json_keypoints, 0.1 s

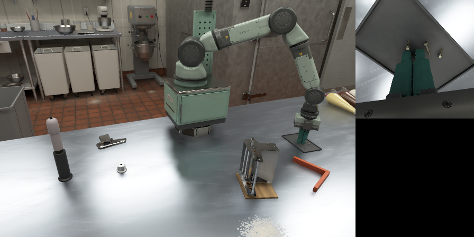R 305 393 16, 0 -1 -100, 66 75 -1, 6. Camera 975 -466 579, -84 32 -44, 35 94 1
{"arm": {"points": [305.1, 394.8, 136.2, 296.3, 383.6, 16.4, 313.4, 403.3, 16.1]}}

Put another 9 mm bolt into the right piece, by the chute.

{"arm": {"points": [305.1, 394.8, 139.9, 298.3, 385.9, 20.0, 311.4, 401.1, 19.8]}}
